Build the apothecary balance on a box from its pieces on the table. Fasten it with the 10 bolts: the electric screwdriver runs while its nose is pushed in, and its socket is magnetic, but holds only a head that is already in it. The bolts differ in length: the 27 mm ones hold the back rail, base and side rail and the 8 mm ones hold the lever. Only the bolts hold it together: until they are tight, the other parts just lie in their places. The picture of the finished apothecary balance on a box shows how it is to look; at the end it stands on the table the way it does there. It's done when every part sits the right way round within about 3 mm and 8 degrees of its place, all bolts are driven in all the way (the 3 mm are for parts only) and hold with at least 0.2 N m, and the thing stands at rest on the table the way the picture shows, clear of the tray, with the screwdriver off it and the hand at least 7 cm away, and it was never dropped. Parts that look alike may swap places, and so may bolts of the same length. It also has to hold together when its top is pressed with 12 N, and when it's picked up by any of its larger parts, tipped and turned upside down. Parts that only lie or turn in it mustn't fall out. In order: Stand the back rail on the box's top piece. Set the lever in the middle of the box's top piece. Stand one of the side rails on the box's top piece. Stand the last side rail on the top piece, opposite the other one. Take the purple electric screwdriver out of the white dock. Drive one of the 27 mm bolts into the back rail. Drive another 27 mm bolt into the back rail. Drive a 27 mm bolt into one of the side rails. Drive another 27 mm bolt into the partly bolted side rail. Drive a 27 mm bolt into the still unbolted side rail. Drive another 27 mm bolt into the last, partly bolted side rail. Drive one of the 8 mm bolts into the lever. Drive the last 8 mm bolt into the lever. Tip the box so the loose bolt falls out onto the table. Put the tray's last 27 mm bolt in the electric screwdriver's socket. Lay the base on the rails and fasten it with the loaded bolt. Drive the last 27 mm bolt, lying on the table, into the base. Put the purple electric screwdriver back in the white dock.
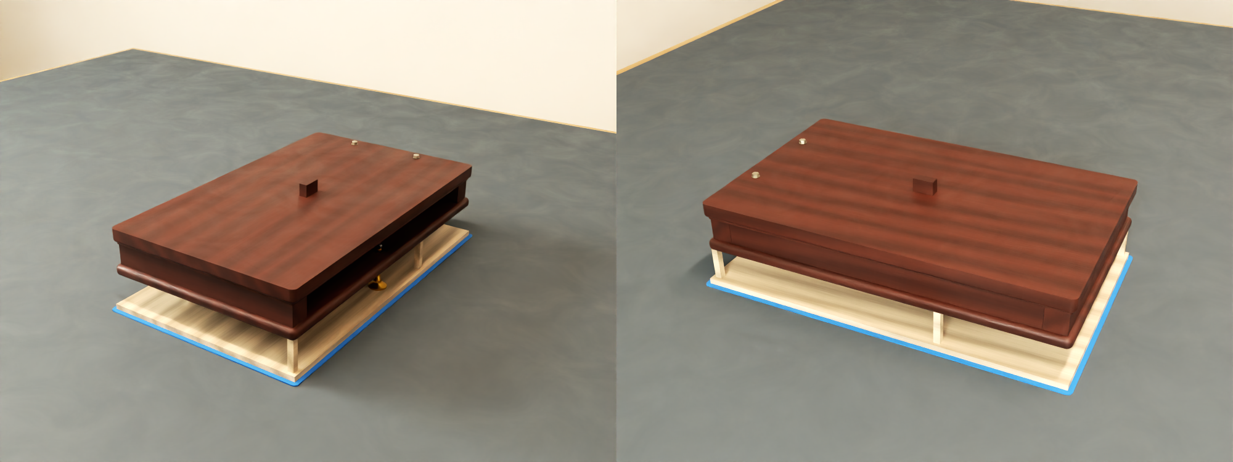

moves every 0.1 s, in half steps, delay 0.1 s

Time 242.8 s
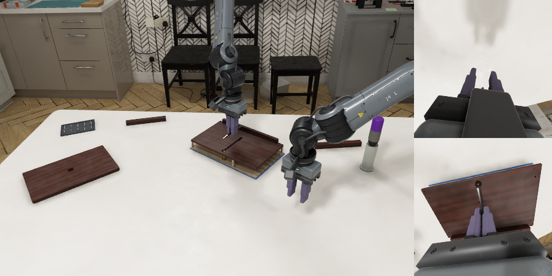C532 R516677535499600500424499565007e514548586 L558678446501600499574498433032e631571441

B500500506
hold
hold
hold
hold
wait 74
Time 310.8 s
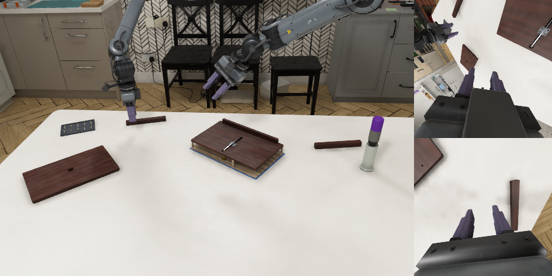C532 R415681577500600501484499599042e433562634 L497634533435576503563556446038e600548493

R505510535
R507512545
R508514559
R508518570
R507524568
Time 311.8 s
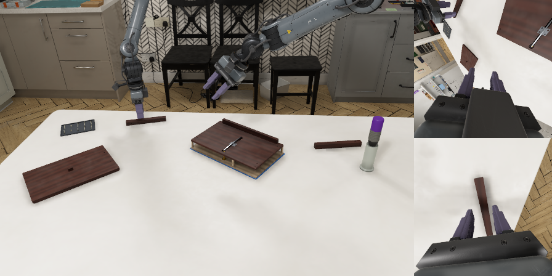C532 R417692601500600501484499599042e436560644 L497634533435576503563556446038e600548493

R500508500
hold
hold
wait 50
R500504500
R500510500
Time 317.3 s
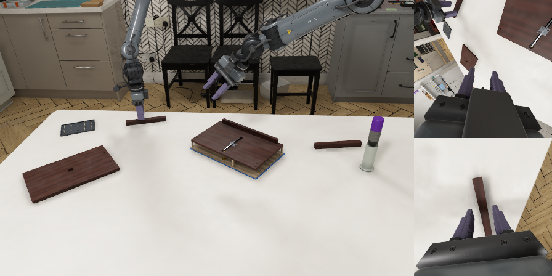C532 R418694602500600501484499599042e437561642 L497634533435576504562556446038e600548493

R500516500
R502520499
R502522499
R500524500
R498518501
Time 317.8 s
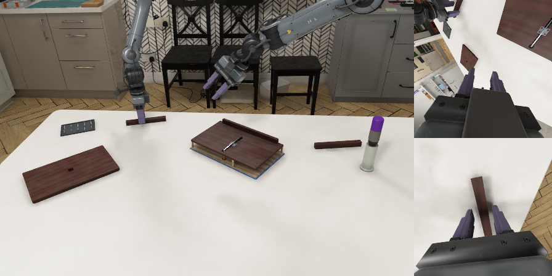C532 R418699602500600501484499599042e438563637 L497634533435576503563556446038e600548493

R500510500
hold
R501502502
hold
hold
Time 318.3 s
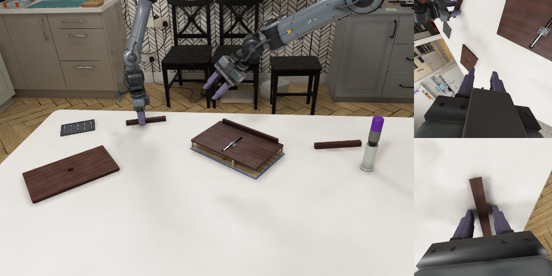C532 R418701602500600501484499599042e438564633 L497634533435576503563556446038e600548493

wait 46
R500500500500500500460
R500500500500500500460
R500500500500500500460
hold
hold
R500500500500500500465
hold
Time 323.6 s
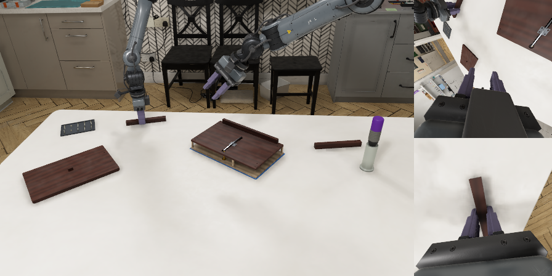C532 R418701602500600501484499599019e438564633 L497634533435576503563556446038e600548493

hold
hold
R500492500
R500484500
R502470499
R506458493497498499500
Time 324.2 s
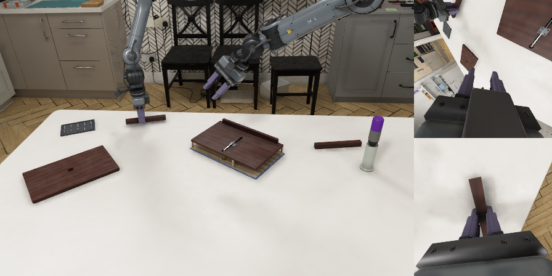C532 R418698602500600501484499599019e438564636 L497634533435576504562556446038e600548493

R514450486495492498500 L499500503
R522448474490488495500 L497500503
R534454461483484494500 L495502504
R542460449478480493500 L493504505
R553462443478478493500 L494504507
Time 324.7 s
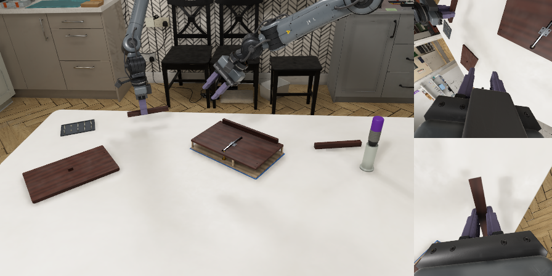C532 R424685594503600491473510596019e436558649 L496635534435576504562556446038e600548494

R557460437477476492500 L494502507
R557460437476476492500 L494500507
R553460438476476492500e504498509 L494500507
R551460439476476492500 L496500506
R551460437476476492500 L496502506
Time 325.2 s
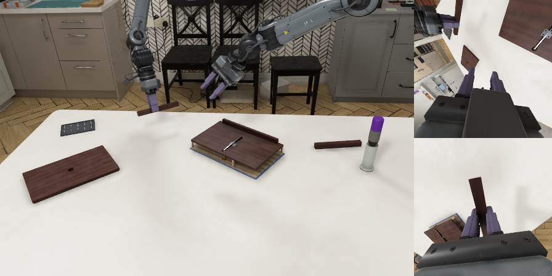C532 R440674577514595471454532583019e436555653 L494635535435576504563556446038e599550496

R551458437476476492500 L495502508
R553458437476476492500 L497502508
R555458438476476492500 L497502508
R553458438476476492500 L496502506
R553458438476474492500 L493502505
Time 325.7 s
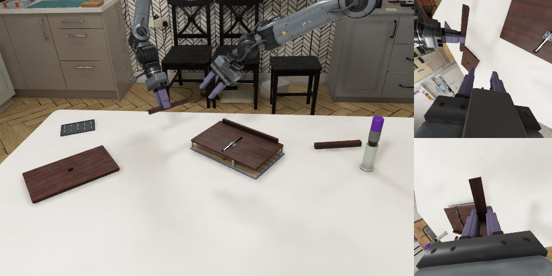C532 R454662560529585455440553560019e435556652 L493636537435576504562556446038e598551497

R555456438476474494500 L493504505
R553452437476476494500 L494504507
R554454440476476492500 L494504507
R553458443476476492500 L496502506
R556458446477476492500 L496502506
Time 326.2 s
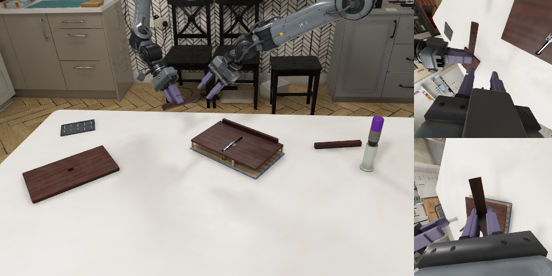C532 R469649543545571446433567531019e434559645 L491637539435576503562556446038e597553499

R553462454480478493500 L498502505
R544470464483482494500 L497502503
R532478472485488495500 L497502503
R520486479490492497500
R508492488 L500500504
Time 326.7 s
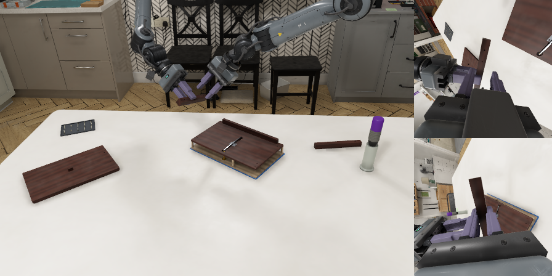C532 R481641533558558444433574507019e434561636 L491637540435576503563556446038e596554500

L501500502
R501500502
hold
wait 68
L498502501
L496504501
